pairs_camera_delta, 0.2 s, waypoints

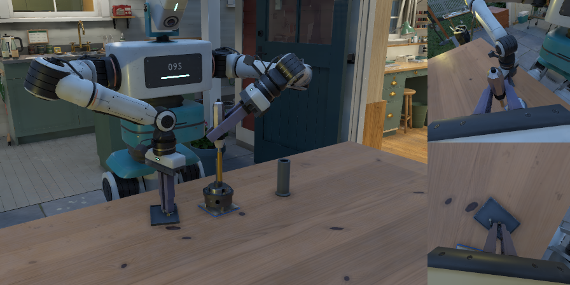R -132 184 1162, 2 95 30, -68 -21 70, 10. L -4 -21 1059, -76 63 17, -4 -30 95, 30. Base. Camera 540, -1 -95 -30

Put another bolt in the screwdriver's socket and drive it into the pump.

R: position x=+0 y=+4 z=+1 | L: position x=+0 y=-1 z=+0 grip=-30 | base forward=+0 left=+0 turn_left=+0.0
